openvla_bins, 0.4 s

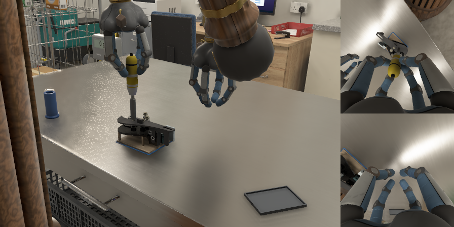R 128 -43 1127, -1 93 37, 88 18 -44, 28, tips 0 -24 179, 23 0 179, 0 23 179, -24 0 179. L -111 -120 1001, 9 93 36, -64 33 -69, 18, tips 0 20 177, 24 -14 176, -10 -17 174, -12 12 173. Base. Camera 488, 1 -93 -37

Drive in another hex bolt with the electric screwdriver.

128 128 128 128 128 128 36 128 128 128 128 128 128 128 128 128 128 128 128 128 130 129 128 128 128 4 128 128 128 128 128 128 128 128 128 128 129 128 128 128 128
